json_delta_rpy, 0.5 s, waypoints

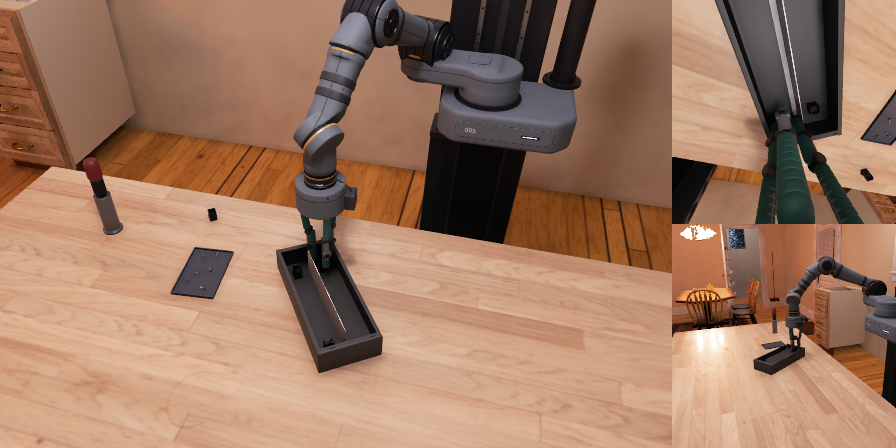R 454 -288 62, 1 0 -100, 90 -43 0, 26. Base. Camera 1293 -23 886, -74 -21 -64, -26 96 -1

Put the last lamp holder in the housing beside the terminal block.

{"arm": {"position": {"x": -11.1, "y": -31.0, "z": 46.9}, "rotation": {"roll": -0.2, "pitch": 0.3, "yaw": -11.2}, "grip": 0.36}}
